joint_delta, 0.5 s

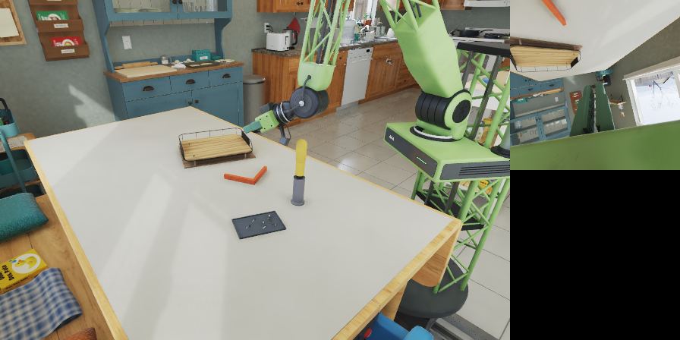R joints -18 37 135 -123 55 -9, 771 61 249, 72 -48 -50, 55 83 0, 6. Torso joints 670. Base. Camera 832 1008 600, -9 -88 -47, -99 10 -1

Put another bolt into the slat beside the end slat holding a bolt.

R500499500501498501495 B488515460
